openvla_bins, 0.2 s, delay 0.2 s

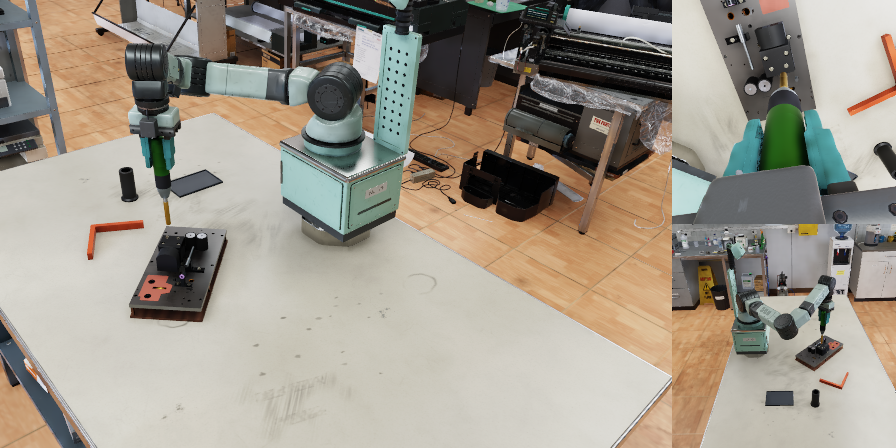R -386 -137 1362, -4 83 55, -99 -9 6, 34. Camera 933, 5 -84 -54

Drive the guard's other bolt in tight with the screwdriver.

127 129 128 126 155 148 69
